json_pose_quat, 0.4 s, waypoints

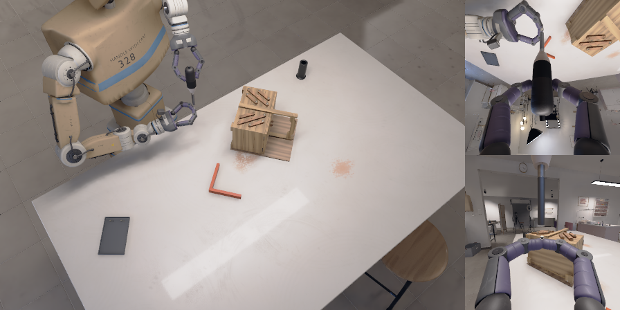R 365 -17 967, 57 79 22, 82 -58 -4, 0, tips 0 -6 129, 0 5 130. L 358 -18 1144, 44 -39 -81, 65 76 -1, 28, tips 0 22 145, 0 -23 146. Base. Camera 996 -780 2135, -28 47 -84, 85 52 0
{"right": {"position": [0.365, -0.017, 0.967], "rotation": [0.372, -0.562, -0.272, -0.687], "gripper": 0.000, "thumb": [0.000, -0.006, 0.129], "index": [0.000, 0.005, 0.130]}, "left": {"position": [0.358, -0.018, 1.144], "rotation": [0.288, 0.327, 0.893, -0.113], "gripper": 0.028, "thumb": [0.000, 0.022, 0.145], "index": [0.000, -0.023, 0.146]}, "base": [0.000, 0.000, 0.000]}

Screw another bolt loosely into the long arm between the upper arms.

{"right": {"thumb": [0.000, -0.003, 0.126], "index": [0.000, 0.002, 0.130]}, "left": {"position": [0.358, -0.019, 1.138], "gripper": 0.013, "thumb": [0.000, -0.005, 0.133], "index": [0.000, 0.018, 0.124]}}
